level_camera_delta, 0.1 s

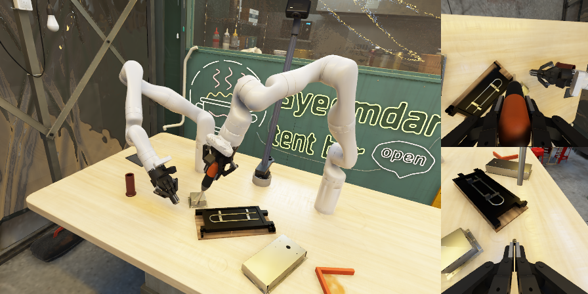R -138 640 857, 60 68 -42, -54 -4 -84, 2. L 10 434 747, -29 93 22, -80 -36 48, 35. Camera 1484, 3 42 91, 100 -8 0

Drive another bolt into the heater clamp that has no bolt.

R519498464498504492498 L483501493500507506490
